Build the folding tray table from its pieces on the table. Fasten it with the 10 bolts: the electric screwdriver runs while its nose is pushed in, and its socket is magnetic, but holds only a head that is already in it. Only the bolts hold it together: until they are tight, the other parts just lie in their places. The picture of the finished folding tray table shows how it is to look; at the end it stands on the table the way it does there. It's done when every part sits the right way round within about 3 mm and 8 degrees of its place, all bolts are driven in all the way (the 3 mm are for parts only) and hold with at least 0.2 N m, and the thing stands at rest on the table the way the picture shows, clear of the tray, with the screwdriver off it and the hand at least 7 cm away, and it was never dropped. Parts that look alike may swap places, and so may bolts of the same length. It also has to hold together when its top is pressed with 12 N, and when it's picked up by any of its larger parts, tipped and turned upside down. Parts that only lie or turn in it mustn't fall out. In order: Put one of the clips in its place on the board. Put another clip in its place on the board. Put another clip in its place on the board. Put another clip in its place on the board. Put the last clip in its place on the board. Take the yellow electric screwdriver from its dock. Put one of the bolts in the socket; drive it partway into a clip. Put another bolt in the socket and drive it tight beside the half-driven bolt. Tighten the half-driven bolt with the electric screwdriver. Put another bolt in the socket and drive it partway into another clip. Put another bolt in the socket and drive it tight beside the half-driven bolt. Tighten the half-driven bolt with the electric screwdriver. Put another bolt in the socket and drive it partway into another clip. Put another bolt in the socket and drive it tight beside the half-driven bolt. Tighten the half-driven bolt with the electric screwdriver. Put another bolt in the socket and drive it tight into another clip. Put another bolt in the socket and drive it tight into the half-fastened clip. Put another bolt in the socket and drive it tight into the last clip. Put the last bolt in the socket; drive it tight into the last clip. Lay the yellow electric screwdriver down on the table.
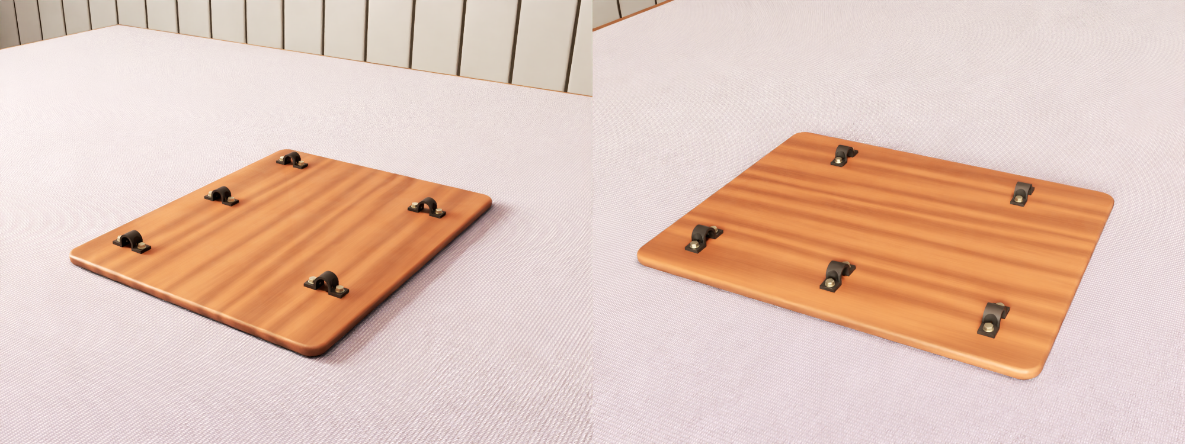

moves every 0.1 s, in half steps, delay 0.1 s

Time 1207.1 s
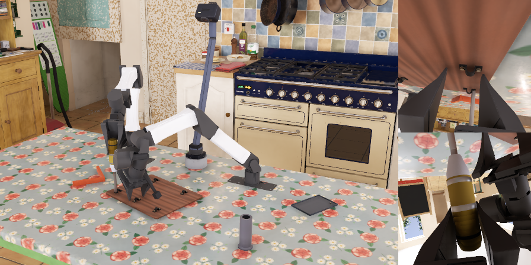C518 R417659685497542409600497495036 L435704673471584545417501444055

hold
hold
hold
hold
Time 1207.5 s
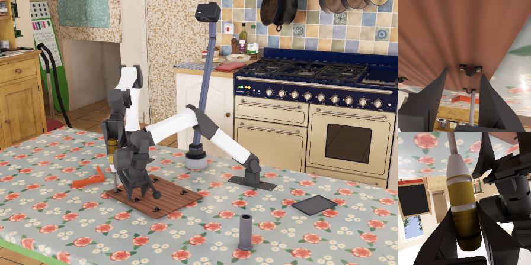C518 R417659685497542409600497495036 L435704673471584545417501444055

hold
R502642572
hold
hold
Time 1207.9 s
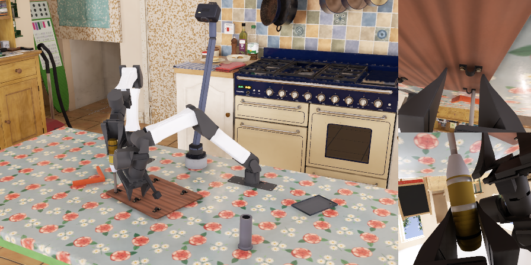C518 R417659685497542409600497495036 L435704673471584545417501444055

hold
hold
hold
R504642571
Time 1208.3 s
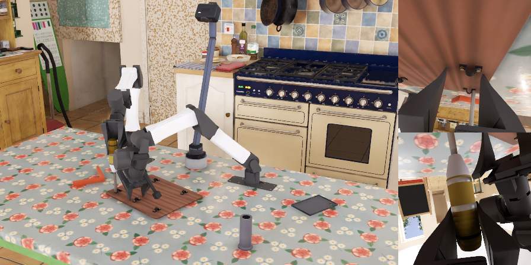C518 R417659685497542409600497495036 L435704673471584545417501444055

hold
hold
hold
hold
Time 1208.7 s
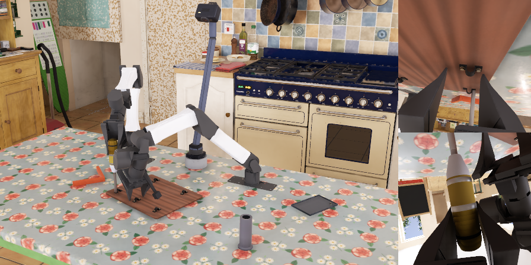C518 R417660685497542409600497495036 L435704673471584545417501444055

hold
hold
hold
hold
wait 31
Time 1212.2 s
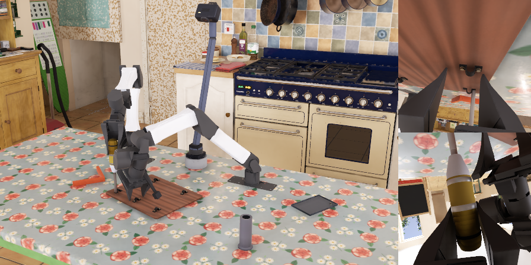C518 R417660685497542409600497495036 L435704673471584545417501444055

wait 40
R501626564552502498500
R498588540536502498500
R495546516516502500500
R498498497498500501500
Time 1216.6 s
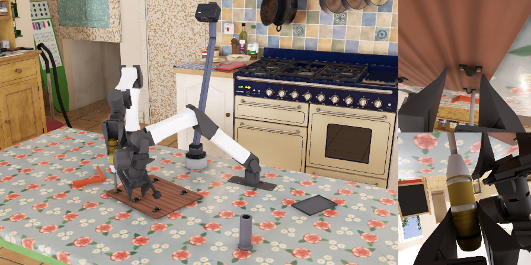C518 R417659685497542409600497495036 L435704673471584545417501444055

R496460481484502500500
R497434474475500500500
R497404470466500501500
R499368466456500500500
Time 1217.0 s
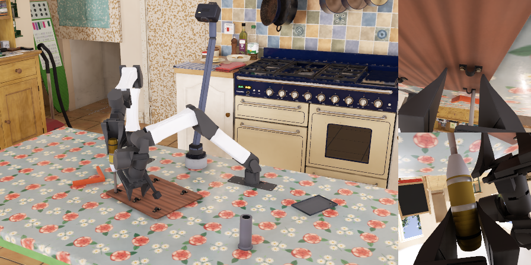C518 R416657685496540409600497495036 L435704673471584545417501444055

R501346465452500500500
R501344469454500501500
R500360475462500501500
R499398487475500500500
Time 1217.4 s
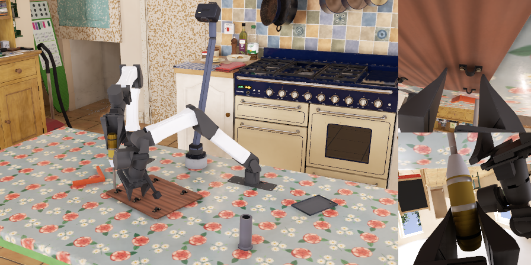C518 R416650683496536407600498495036 L435704673471584545417501444055

R501426493484502500500 L521548500501500486500
R502442495488500500500 L510520501499500494500
R500440491488500500500 L503500501499500498500
R503428485 L504496495
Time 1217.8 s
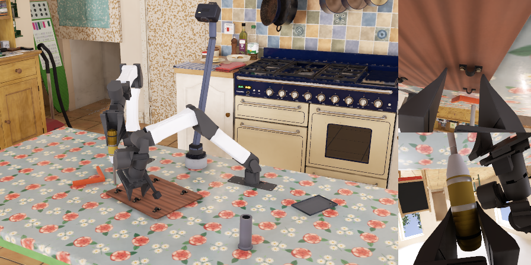C518 R416649685496542409600497495036 L435704673470584545417501444055

R503418480 L504488500498500497500
R504414479 L504474500
R515414478474496499500 L505454488497496499503
R534412474473490497500 L510434476496492500500
